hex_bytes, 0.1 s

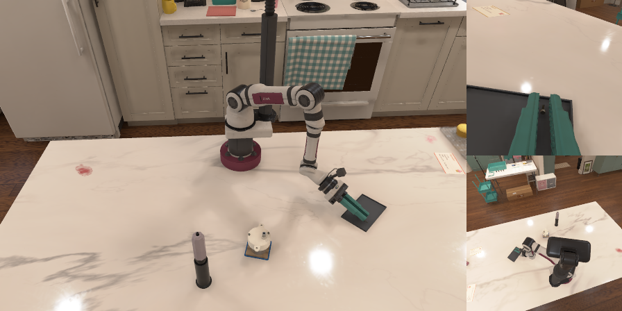R 424 935 790, 72 37 -59, -63 0 -78, 11. Camera 964, -1 64 77, 100 2 0

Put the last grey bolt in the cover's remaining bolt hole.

7D5800816800800800DCA
